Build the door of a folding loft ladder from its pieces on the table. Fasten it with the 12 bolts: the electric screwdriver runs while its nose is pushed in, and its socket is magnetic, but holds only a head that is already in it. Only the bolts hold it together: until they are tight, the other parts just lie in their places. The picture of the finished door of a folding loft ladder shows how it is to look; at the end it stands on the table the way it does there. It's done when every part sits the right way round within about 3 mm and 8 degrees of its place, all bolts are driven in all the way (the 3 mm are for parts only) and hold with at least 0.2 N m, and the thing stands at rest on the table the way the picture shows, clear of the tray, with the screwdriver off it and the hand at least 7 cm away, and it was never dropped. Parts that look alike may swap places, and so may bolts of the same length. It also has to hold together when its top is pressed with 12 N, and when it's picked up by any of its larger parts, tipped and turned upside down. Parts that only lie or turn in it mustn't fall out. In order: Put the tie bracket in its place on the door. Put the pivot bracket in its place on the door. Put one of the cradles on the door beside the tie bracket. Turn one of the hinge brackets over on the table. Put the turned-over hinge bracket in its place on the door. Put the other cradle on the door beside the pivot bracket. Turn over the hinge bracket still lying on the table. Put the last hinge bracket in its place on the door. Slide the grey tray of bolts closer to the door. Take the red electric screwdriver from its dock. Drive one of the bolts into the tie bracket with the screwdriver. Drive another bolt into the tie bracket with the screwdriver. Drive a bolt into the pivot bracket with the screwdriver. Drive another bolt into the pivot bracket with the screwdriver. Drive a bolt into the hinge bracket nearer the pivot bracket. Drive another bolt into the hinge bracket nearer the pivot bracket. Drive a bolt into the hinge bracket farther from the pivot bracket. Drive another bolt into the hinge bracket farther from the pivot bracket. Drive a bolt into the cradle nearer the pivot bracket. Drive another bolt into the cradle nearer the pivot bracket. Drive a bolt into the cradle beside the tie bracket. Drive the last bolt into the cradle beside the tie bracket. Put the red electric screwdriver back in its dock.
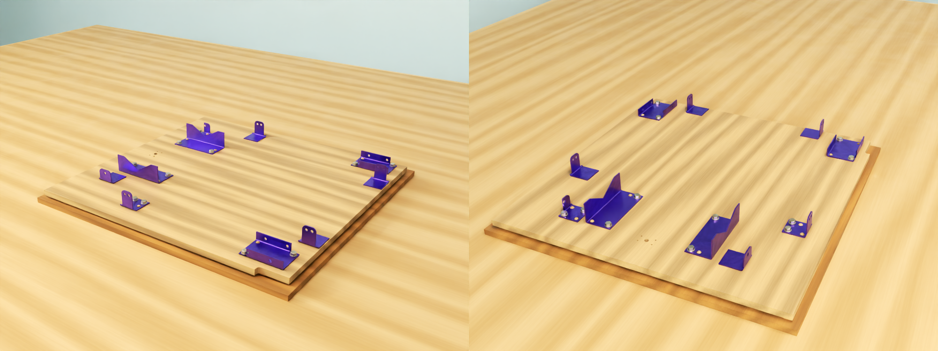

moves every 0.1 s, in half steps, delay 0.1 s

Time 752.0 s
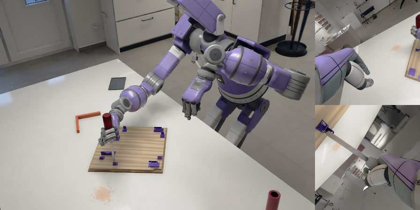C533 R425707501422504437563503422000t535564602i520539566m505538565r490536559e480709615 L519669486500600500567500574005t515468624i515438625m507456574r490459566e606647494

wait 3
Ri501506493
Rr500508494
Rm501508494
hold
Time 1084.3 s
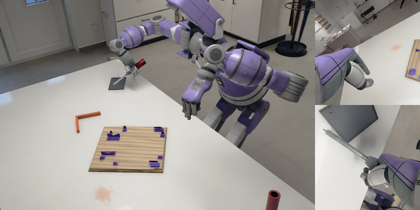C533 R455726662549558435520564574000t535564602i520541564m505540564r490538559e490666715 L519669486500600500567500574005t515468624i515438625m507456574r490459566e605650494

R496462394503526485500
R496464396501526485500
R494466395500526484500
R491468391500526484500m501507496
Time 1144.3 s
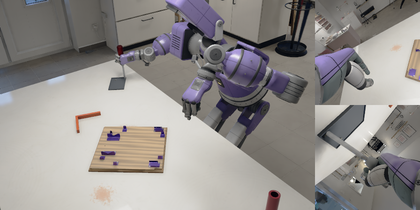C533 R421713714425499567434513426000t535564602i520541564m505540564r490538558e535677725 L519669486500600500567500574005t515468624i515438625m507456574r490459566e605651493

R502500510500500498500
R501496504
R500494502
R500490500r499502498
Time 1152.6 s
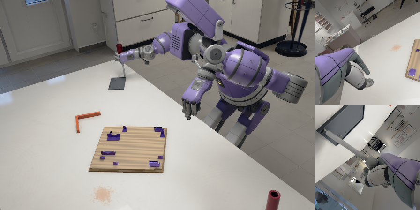C533 R420711715425501566435513425000t535564602i521541565m506540564r490538559e536676725 L519669486500600500567500574005t515468624i515438625m507456574r490459566e605651493

R468506468514480472500e456458506
R461510454525476465500e431436504 Le500498500
R457514440536472461500e413428498
R463528430542470459500
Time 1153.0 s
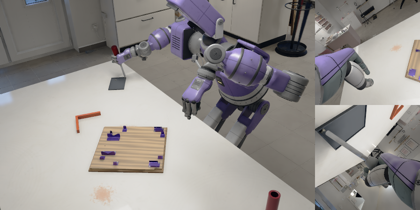C533 R413712709418508556449532420000t535564602i520541564m505540564r490538558e527667726 L519669486499600500567501574005t515468624i515438625m507456574r490459566e605650494

R470530425545468463500
R480540424549468464500
R487548427550468468500
R493550436543472474500
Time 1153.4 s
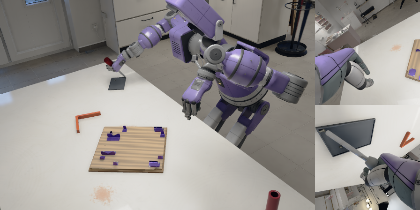C533 R407719693410515541479568429000t535564602i520541564m505540564r490538558e511662724 L519669486500600500567500574005t515468624i515438625m507456574r490459566e605651493

R497542451534480480500e449518483
R500528473522488487500
R501516485510494491500
R499508496
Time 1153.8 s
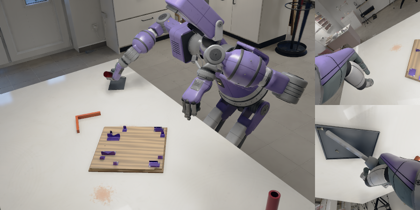C533 R405728682407519531500586448000t535564602i520541564m505540564r490538558e500666720 L519669486500600500567500574005t515468624i515438625m507456574r490459566e605651493

Re500508500
Rr499502497 Le502496501
hold
hold
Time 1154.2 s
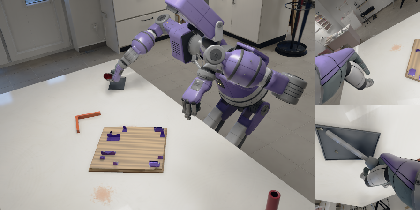C533 R405729682407520531501586450000t535564602i520541564m505540564r490538558e499666720 L519669486500600500567500574005t515468624i515438625m507456574r490459566e604651493

hold
hold
Ri501507494r500502497
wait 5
R502500500500498500500
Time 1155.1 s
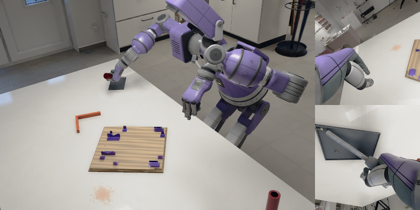C533 R405729682407520531501586449000t535564602i520541565m505540564r490538558e499666720 L519669486500600500567500574005t515468624i515438625m507456574r490459566e605651494

hold
hold
R500498500
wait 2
Rm499507495r500502497
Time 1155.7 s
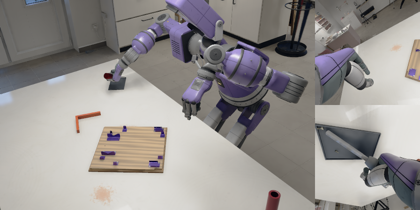C533 R405729682407519530501586450000t535564602i520541565m505540564r490538558e499666720 L519669486500600500567500574005t515468624i515438625m507456574r490459566e605651494

hold
hold
Ri501506493
Rm500507495
hold
hold
hold
hold
hold
Rm501507495
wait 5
Rr500502498
Ri500507494
Rm499507495
hold
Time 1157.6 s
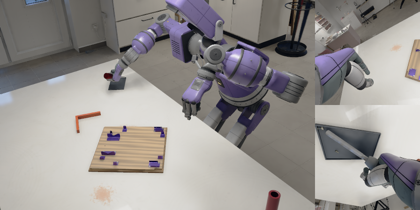C533 R405729682407519530501586450000t535564602i521541564m506540564r490538558e499666720 L519669486500600500567500574005t515468624i515438625m507456574r490459566e605651494

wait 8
Rm501507496
Ri501506494r499501497
hold
hold
hold
hold
hold
Ri501506493m499507495
hold
Rr500502498
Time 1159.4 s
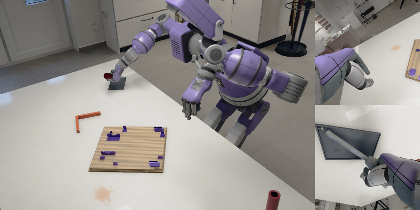C533 R405729682407519530501586450000t535564602i521541565m506540564r490537558e499666720 L519669486500600500567500574005t515468624i515438625m507456574r490459566e605651494

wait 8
Ri500507494m501507495r500502497
hold
hold
hold
hold
R499498502498504499500
R492492508493510497500e502512500
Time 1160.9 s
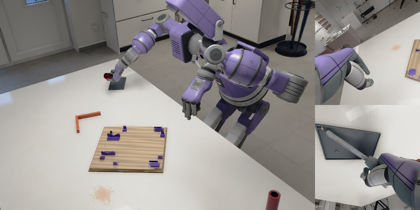C533 R405729682407519531501586450000t535564602i520541565m506540564r490538559e499666720 L519669486500600500567500574005t515468624i515438625m507456574r490459566e605651494

R482486521489518496500m499507495 Le500500500
R474478537481530498500e502522500
R466470549475542500500e500528498 Le502494500
R464472566469552501500
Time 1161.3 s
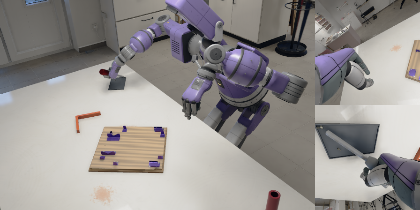C533 R401727688413524543493581442000t535564602i520541565m505540564r490538559e499668720 L519670486500600500567500574005t515468624i515438625m507456574r490459566e604651493

R464462574464558506500
R482476580465560510500i501506493
R493472576469560517500
R507474572472560523500
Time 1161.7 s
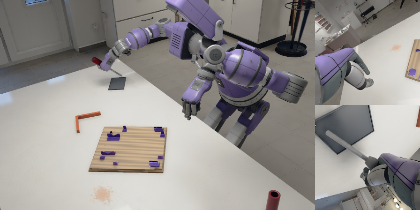C533 R396721705435533569462564433000t535564602i520541564m505540564r490538558e499672720 L519669486500600500567500574005t515468624i515438625m507456574r490459566e605651493

R515476566476562528500
R526478558482562531500
R533482546489558531500
R537488535495554532500
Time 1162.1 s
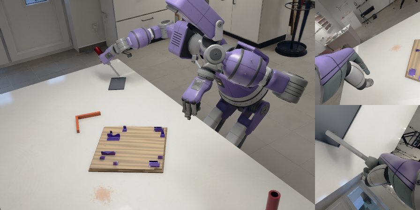C533 R401716719463535586425543450000t535564602i520541564m505540564r490538558e502675720 L519669486500600500567500574005t515468624i515438625m507456574r490459566e605651493

R535496525499550529500m501508496
R528500514501538522500
R520502506503524514500
R511504502502514508500
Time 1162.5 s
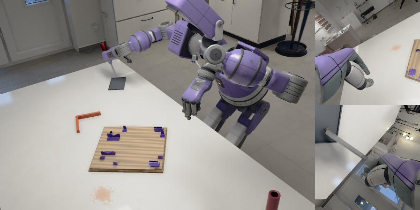C533 R409715724485531594406526477000t535564602i521541564m506540564r490538558e502677720 L519669486500600500567500574005t515468624i515438625m507456574r490459566e605651493

hold
R500500500i501507494
Rm499507495
hold
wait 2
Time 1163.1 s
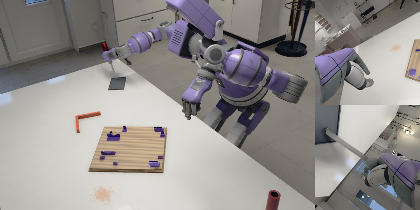C533 R410716724488530595405524481000t535564602i521541565m505540564r490538558e500677720 L519669486500600500567500574005t515468624i515438625m507456574r490459566e605651494

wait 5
Rm500507495
hold
hold
hold
Ri500506493
hold
hold
hold
R503498497501500504500
R509496496502500510500
R517496492506500517500
R522494489509502521500
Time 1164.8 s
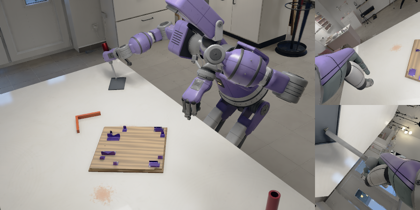C533 R410715724487528595404521481000t535564602i520541564m505540564r490538558e501677720 L519669486500600500567500574005t515468624i515438625m507456574r490459566e605651493

R524494486511502522500
R523494484512500524500
R524494486512500524500
R524492488511502522500e498494500
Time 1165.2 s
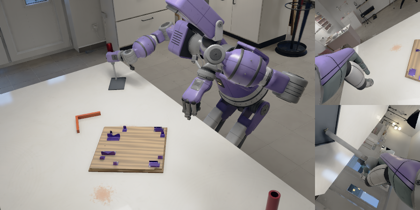C533 R415714721484518597402507482000t535564602i520541564m505540564r490538558e504678721 L519669486500600500567500574005t515468624i515438625m507456574r490459566e605651493

R520494489508502519500
R512498491508500515500i501507494
R507504496r499502498
R504508499
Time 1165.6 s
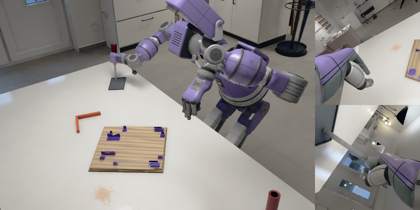C533 R419713719482509598402494483000t535564602i520541564m505540564r490538558e503678721 L519669486500600500567500574005t515468624i515438625m507456574r490459566e605651494

R500508498500498500500
R494504493498494500500
R490500484498488500500m501507495
R484500477500482498500
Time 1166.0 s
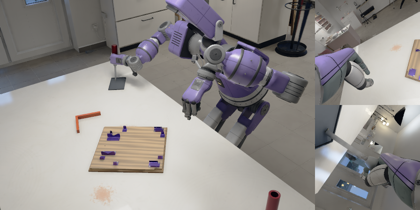C533 R419714718480508598402493481000t535564602i520541565m505540564r490538559e502678720 L519669486500600500567500574005t515468624i515438625m507456574r490459566e605651494

R481500472500476498500
R479500470500474500500r500502498
R479500470498474500500
R478500468498474500500m500507495
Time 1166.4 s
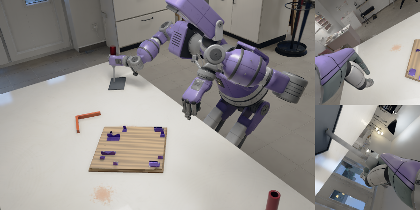C533 R414714713465508594406493466000t535564602i520541565m506540564r490538559e504678721 L519669486500600500567500574005t515468624i515438625m507456574r490459566e605651493

R481500470500476500500
R479500470500476500500e500492502
R479500470500474500500m499507495
R480500468500474500500
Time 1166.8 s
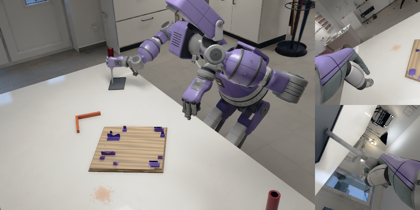C533 R409714706449508586414493450000t535564602i520541565m506540564r490538559e505677721 L519669486500600500567500574005t515468624i515438625m507456574r490459566e605651493

R480500468500474500500
R481500470500476500500r500501497
R483500469498476500500
R483500469498476500500
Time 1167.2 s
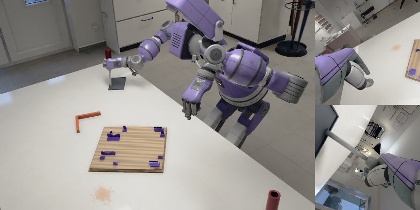C533 R404714699435508575424493435000t535564602i520541565m505540564r490538559e505677722 L519669486500600500567500574005t515468624i515438625m507456574r490459566e605651493

R485500473500482500500
R491500478500488500500
R495500481
R496500484
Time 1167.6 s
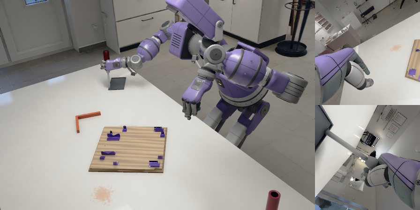C533 R401714693425508566434493426000t535564602i520541564m505540564r490537558e505677722 L519669486500600500567500574005t515468624i515438625m507456574r490459566e605651493

R497500486m500508496
R498498492r500502498e489492496
R499496496
R500492498
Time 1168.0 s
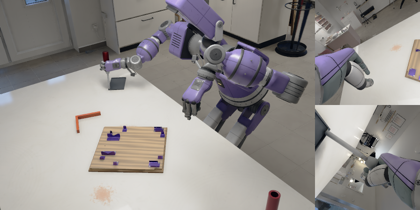C533 R401714690425508565434493425000t535564602i520541564m505540564r490538559e503676721 L519669486500600500567500574005t515468624i515438625m507456574r490459566e605651493

R502490500
R502486501
hold
R500494502
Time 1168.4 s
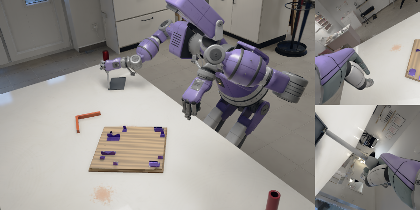C533 R401712690425508565434493425000t535564602i520541565m505540565r490538559e504676721 L519669486500600500567500574005t515468624i515438625m507456574r490459566e605650494

Rm501507495
Rr500502497
Ri500506493
Rm500507495
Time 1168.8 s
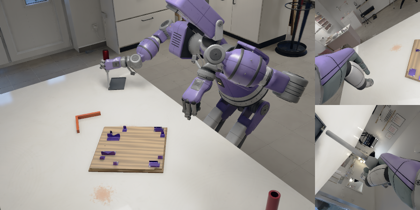C533 R401712690425507566434493425000t535564602i521541565m506540564r490538559e504676721 L519669486500600500567500574005t515468624i515438625m507456574r490459566e605650494

R500500500500500498500
hold
hold
hold
Ri501506493m499507495
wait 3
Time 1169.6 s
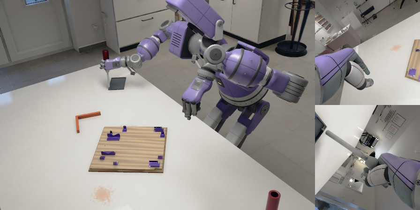C533 R401712690425508566434493425000t535564602i520541564m505540564r490538558e504676721 L519669486500600500567500574005t515468624i515438625m507456574r490459566e605650494

hold
hold
hold
hold
Rm500507495
Ri501507494
hold
Rr499502497
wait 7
Ri500507494r500502497
hold
hold
Rm501508496
hold
hold
hold
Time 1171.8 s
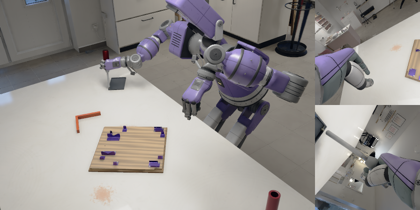C533 R401712690425508566434493425000t535564602i520541565m506540564r490538558e504676721 L519669486500600500567500574005t515468624i515438625m507456574r490459566e605650494

hold
hold
Ri501506493m499507495
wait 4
Rr500502498
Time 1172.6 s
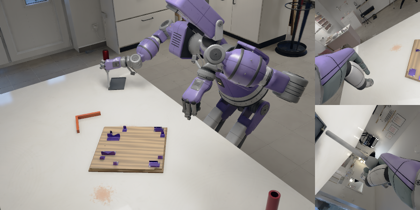C533 R401712690425508566434493425000t535564602i520541564m505540564r490538559e504676721 L519669486500600500567500574005t515468624i515438625m507456574r490459566e605650494

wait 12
Ri501507494
hold
hold
hold
hold
Rm501507495
hold
hold
Rm500507495
Rr499502497
hold
hold
hold
Rm499507495
hold
Rr500502497
hold
hold
Ri500507493
hold
hold
R498498499501504496500
R495498495504508491500
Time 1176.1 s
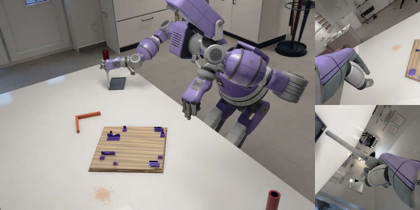C533 R401712690425508566434493425000t535564602i520541564m505540564r490538558e504676721 L519669486500600500567500574005t515468624i515438625m507456574r490459566e605650494

R491498498505518485500
R489502507501528477500
R490506519493542471500
R495512532484552467500
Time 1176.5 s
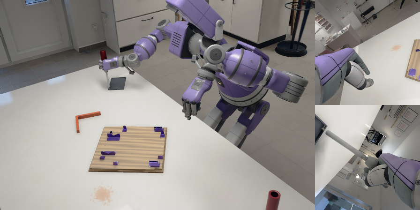C533 R400712691434513574425502434000t535564602i520541564m505540564r490538558e498674719 L519669486500600500567500574005t515468624i515438625m507456574r490459566e605650494

R503516540476560467500m501507496r500502498
R513522546470564468500
R523526548467564471500
R534526548464564476500
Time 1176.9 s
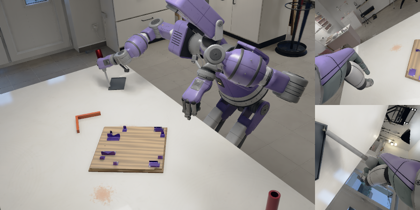C533 R402717700474536589407514467000t535564602i520541564m506540564r490538559e487670714 L519669486500600500567500574005t515468624i515438625m507456574r490459566e605650494

R542528541461564482500i501506494
R550530538458566487500
R556534530459562493500
R563540522458562497500m499507495
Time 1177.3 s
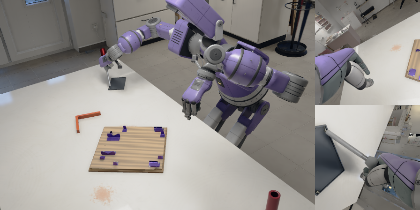C533 R412724708520560577403525506000t535564602i520541565m506540564r490538559e484668712 L519669486500600500567500574005t515468624i515438625m507456574r490459566e605650494

R565544516459560499500
R561542508464556502500e531514518
R551538500472546504500
R536530496479534505500
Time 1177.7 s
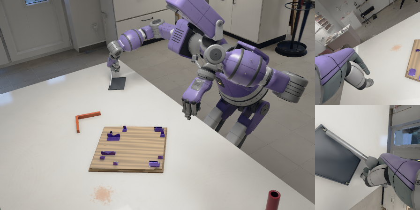C533 R426734710547577543413532538000t535564602i520541565m505540564r490538559e490671715 L519669486500600500567500574005t515468624i515438625m507456574r490459566e605650494

R520520497486520503500r500502497
R510510500
R504504499
hold
